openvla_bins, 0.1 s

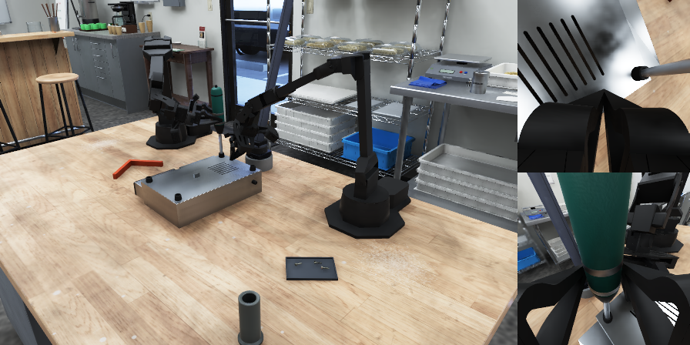R -129 -174 1295, 95 22 21, 9 45 -89, 37. L -84 -48 1310, -34 74 57, -17 -65 74, 0. Camera 587, -2 -91 -41

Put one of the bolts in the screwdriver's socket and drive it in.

128 127 128 127 128 128 105 128 128 128 128 128 128 0
